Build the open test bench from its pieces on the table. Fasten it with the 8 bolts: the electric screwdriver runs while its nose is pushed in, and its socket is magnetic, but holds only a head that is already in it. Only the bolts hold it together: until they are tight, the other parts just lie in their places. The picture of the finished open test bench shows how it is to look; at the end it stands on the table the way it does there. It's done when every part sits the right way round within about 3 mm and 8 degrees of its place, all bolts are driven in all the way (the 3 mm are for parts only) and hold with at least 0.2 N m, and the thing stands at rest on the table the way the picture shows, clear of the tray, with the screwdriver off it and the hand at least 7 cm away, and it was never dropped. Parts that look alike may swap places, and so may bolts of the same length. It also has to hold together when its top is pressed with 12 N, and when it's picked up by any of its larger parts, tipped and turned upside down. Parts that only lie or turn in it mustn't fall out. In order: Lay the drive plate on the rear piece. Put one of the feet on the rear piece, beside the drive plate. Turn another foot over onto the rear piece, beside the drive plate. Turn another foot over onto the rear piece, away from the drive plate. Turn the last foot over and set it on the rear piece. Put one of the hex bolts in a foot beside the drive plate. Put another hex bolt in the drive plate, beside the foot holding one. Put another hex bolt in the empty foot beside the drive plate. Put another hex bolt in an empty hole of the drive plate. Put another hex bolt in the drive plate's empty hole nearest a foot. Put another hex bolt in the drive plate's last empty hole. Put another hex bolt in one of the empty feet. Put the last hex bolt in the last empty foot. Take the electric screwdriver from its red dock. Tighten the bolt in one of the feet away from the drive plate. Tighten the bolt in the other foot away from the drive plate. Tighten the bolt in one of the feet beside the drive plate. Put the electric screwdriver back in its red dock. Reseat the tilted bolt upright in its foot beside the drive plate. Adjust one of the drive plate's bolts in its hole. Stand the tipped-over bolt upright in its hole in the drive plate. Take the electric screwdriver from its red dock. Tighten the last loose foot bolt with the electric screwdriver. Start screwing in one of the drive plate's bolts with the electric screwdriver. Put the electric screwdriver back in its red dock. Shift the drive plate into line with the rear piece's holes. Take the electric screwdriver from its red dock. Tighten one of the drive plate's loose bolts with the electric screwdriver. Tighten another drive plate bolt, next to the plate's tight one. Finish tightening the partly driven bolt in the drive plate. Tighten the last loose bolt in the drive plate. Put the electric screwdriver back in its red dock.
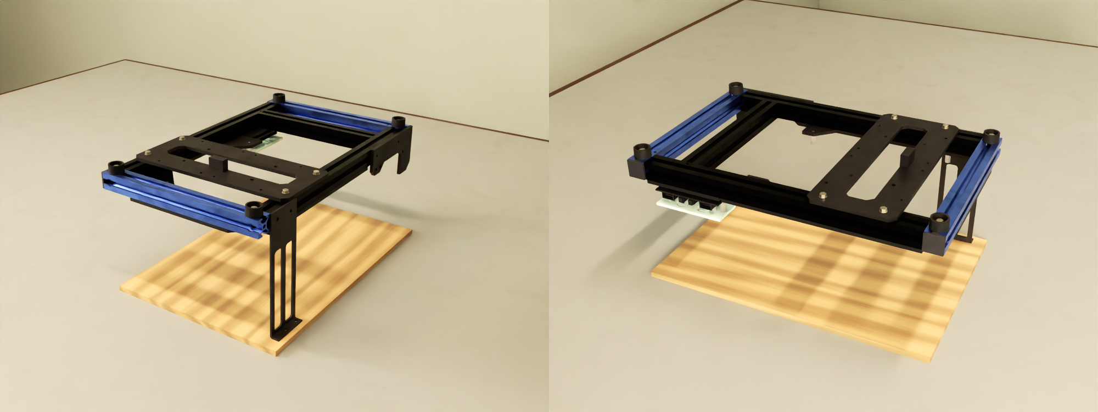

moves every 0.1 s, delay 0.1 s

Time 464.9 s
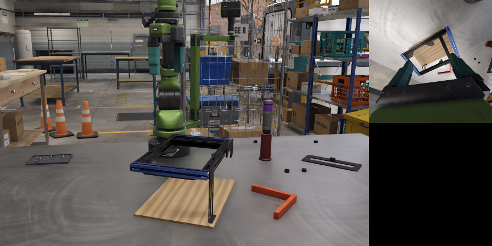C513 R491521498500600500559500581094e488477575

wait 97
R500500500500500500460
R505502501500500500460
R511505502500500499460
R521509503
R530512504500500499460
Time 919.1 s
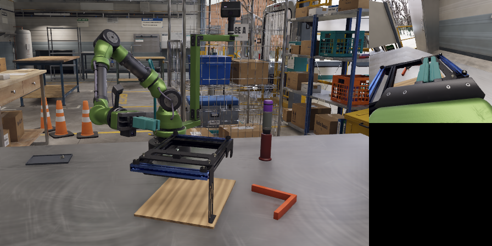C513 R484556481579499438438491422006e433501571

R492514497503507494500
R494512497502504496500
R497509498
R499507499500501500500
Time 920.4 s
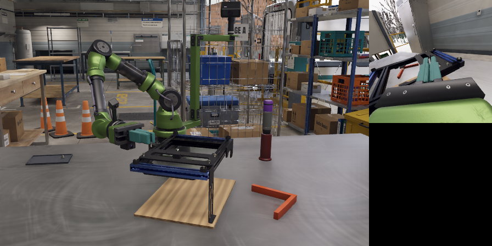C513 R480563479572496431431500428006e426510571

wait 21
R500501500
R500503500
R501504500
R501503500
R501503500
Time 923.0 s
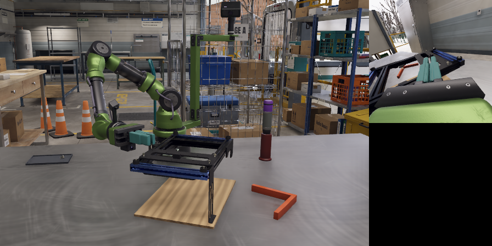C513 R481564479572496431431500428006e425510571

R501502500
R501501500
hold
hold
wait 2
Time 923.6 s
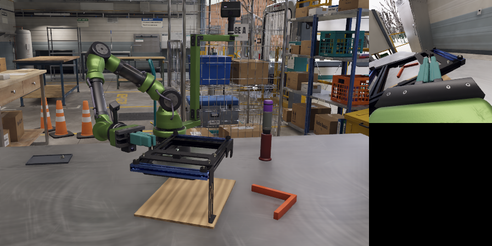C513 R481565479572496431431500428006e425511570

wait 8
R500501500
R500503500
hold
R500502501
R501503501
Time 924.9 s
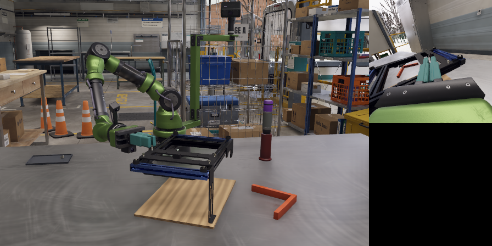C513 R481566479572495431431500428006e424512570

hold
hold
hold
hold
hold
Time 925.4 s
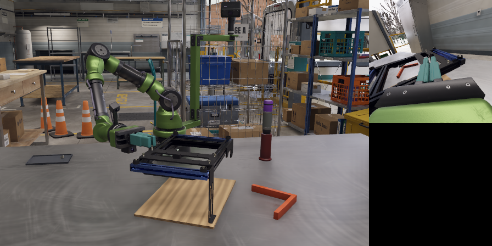C513 R481566479572495431431500428006e424512570

hold
hold
hold
hold
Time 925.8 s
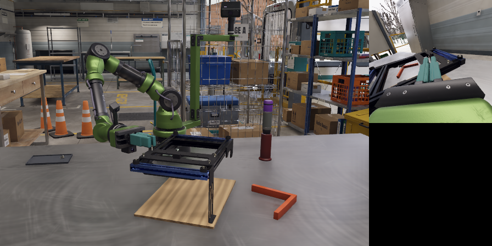C513 R481566479572495431431500428006e424512570

hold
hold
hold
hold
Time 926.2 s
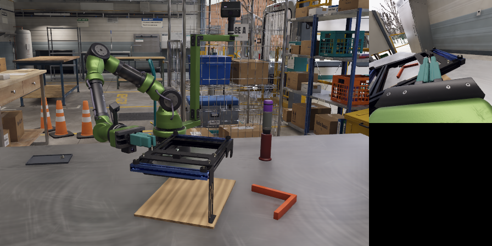C513 R481566479572495431431500428006e424512570

hold
R502502500
R502502501
hold
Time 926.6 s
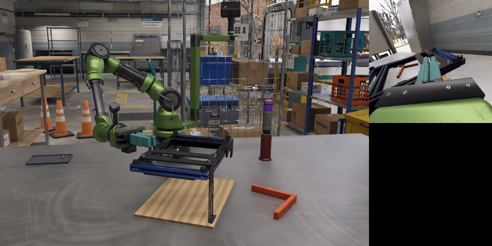C513 R481566479572495431431500428006e424512570

R500502502
R499501502
hold
hold
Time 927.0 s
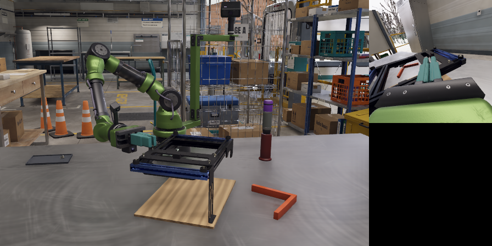C513 R481566480572495431431500428006e424512571

R499501500
R499501499
R499501498
R501500499
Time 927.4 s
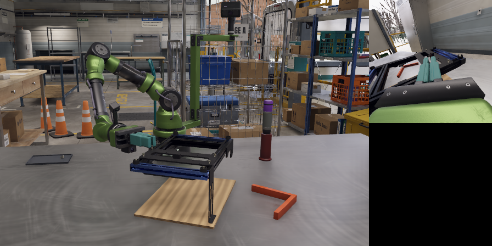C513 R481566479572496431431500428006e424512570

R502500499
R502500500
hold
R500499501
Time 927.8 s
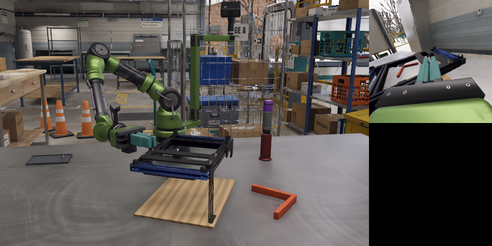C513 R481566479572496431431500428006e424512570

R499500500
R499501500
hold
hold
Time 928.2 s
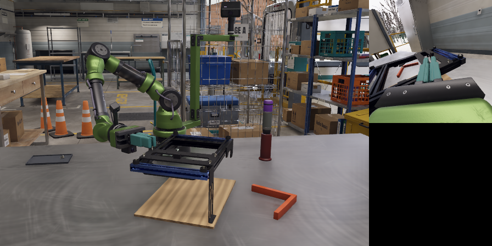C513 R481566479572496431431500428006e424512570

hold
hold
hold
hold
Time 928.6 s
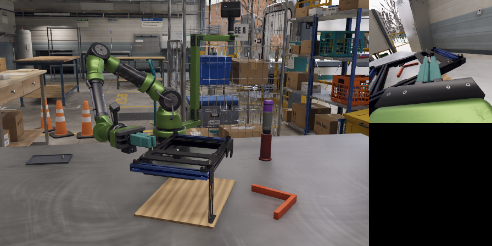C513 R481566479572496431431500428006e424512570

hold
hold
hold
hold
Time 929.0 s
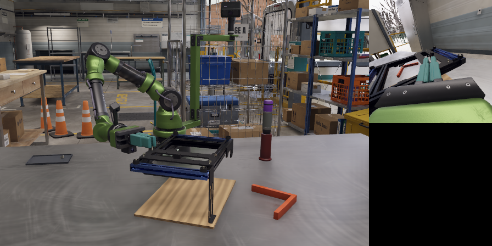C513 R481566479572496431431500428006e424512570

hold
hold
hold
R499500499
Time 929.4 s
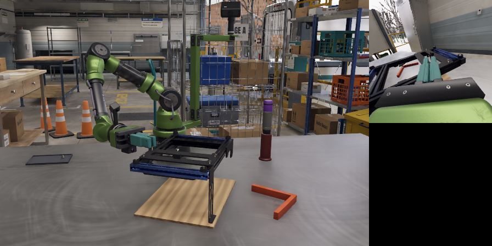C513 R481566479572496431431500428006e424512570

R499501499
hold
R499502500
R499503500
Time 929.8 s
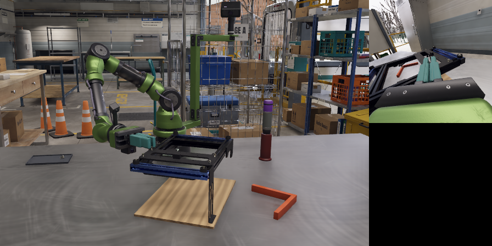C513 R481566479572496431431500428006e424512570

hold
hold
hold
hold
